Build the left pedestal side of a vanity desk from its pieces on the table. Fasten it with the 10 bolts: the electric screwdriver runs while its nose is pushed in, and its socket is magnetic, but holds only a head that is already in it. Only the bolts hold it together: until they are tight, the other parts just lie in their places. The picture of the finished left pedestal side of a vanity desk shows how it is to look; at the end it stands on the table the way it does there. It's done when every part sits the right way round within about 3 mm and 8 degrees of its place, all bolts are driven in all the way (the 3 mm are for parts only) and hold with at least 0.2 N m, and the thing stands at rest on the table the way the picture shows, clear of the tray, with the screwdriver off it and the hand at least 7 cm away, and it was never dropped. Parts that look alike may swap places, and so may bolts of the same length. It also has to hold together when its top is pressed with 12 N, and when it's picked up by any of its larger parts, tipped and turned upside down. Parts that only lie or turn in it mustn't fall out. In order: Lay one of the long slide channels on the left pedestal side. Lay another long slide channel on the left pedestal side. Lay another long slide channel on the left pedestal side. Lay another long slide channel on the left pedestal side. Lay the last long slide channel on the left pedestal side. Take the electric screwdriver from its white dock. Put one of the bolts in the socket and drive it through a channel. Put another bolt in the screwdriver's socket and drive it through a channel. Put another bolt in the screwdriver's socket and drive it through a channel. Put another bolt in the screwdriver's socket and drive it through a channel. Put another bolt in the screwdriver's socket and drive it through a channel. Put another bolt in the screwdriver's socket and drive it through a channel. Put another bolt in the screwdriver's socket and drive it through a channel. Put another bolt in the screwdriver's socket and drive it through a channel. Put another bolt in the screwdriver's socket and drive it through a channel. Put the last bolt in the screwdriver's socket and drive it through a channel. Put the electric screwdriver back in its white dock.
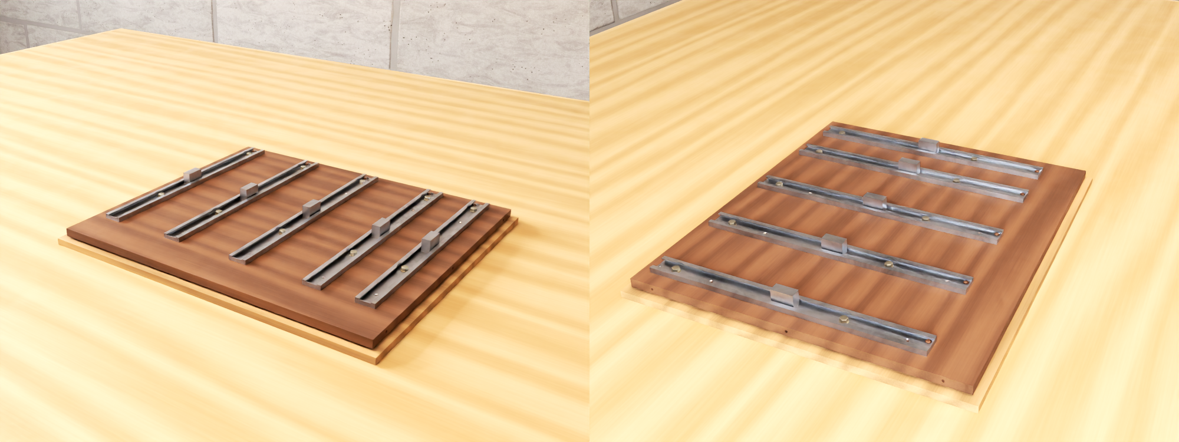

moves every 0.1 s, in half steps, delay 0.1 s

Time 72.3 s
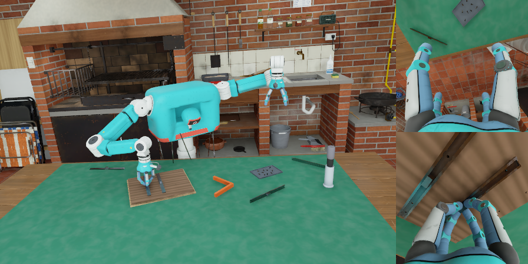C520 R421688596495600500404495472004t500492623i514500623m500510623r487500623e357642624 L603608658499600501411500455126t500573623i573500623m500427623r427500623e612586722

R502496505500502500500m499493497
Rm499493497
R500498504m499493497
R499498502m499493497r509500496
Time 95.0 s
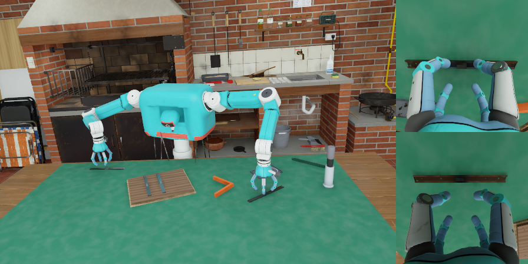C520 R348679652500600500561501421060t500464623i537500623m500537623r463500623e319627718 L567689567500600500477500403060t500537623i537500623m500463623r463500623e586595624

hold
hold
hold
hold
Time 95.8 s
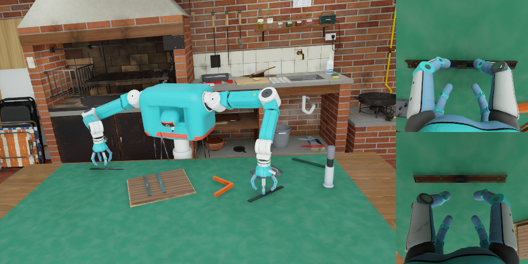C520 R348679652500600500561501421060t500464623i537500623m500537623r463500623e319627718 L567689567500600500477500403060t500537623i537500623m500463623r463500623e586595624

hold
hold
hold
hold
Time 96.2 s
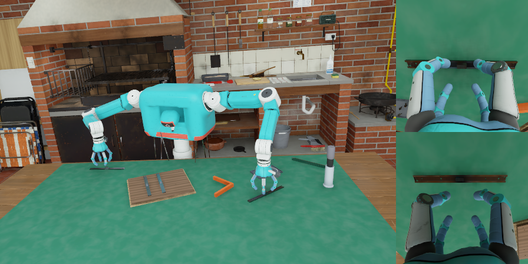C520 R348679652500600500561501421060t500464623i537500623m500537623r463500623e319627718 L567689567500600500477500403060t500537623i537500623m500463623r463500623e586595624

hold
hold
hold
hold
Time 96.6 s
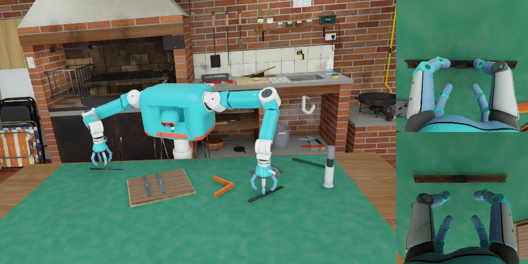C520 R348679652500600500561501421060t500464623i537500623m500537623r463500623e319627718 L567689567500600500477500403060t500537623i537500623m500463623r463500623e586595624

L500498500500504500500t500497500i497500500m500503500r503500500
L500498500500524500500t500495499i493500499m500507499r507500499
L501498498500546500500t500487497i482500495m500518495r518500495
L503498497500568500500t500479493i471500489m500529489r529500489
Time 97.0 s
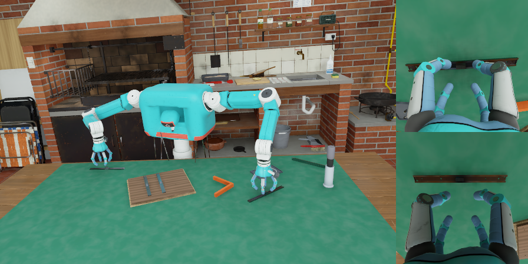C520 R348679652500600500561501421060t500464623i537500623m500537623r463500623e319627718 L567689566500600501466500406053t500533623i533500623m500467623r467500623e586595623

L503498497499586502500t500502501i503500501m500497501r497500501
L503496497499592502500
L505496498500594500500i517500506m500483506r483500506
L506498496500596500500
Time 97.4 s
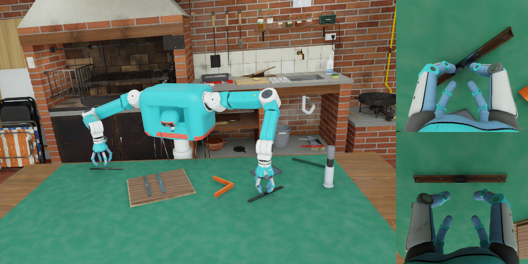C520 R348679652500600500561501421060t500464623i537500623m500537623r463500623e319627718 L568690566499600501417500445044t500530622i528500622m500472622r472500622e586596623

L504498495500594500500
L504498495500594500500e496498494
L504498495500594500500
L502496494500592500500
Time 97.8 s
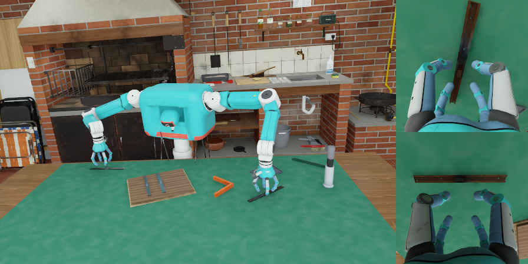C520 R348679652500600500561500421060t500464623i537500623m500537623r463500623e319627718 L568690565500600501401500512052t500533623i533500623m500468623r468500623e586596623

L503498497500594500500
L503498497500590500500
L503502499500580500500t500497500i497500500m500503500r503500500
L502504501500556500500t500495499i493500498m500507498r507500498
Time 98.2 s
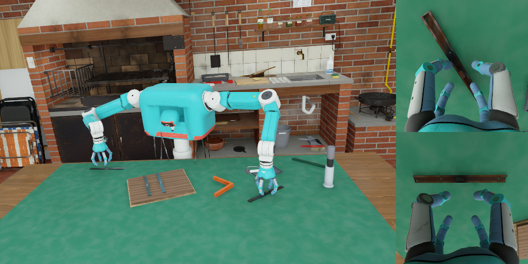C520 R348679652500600500561501421060t500464623i537500623m500537623r463500623e319627718 L569690564500600501430500571052t500533623i533500623m500467623r467500623e586597622

L502502501500534500500t500487496i482500494m500518494r518500494
L500500500500516500500t500480492i472500487m500528487r528500487
L500498500i477500490m500523490r523500490
Lt500508504i511500505m500489505r489500505
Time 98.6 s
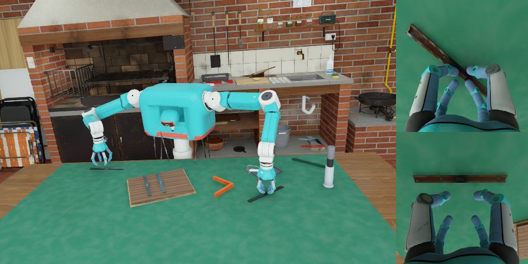C520 R348679652500600500561500421060t500464623i537500623m500537623r463500623e319627718 L569691564501600501448500585016t500517618i512500616m500488616r488500616e585598622

Lm500480509
Lt500514506
hold
Lr496500501
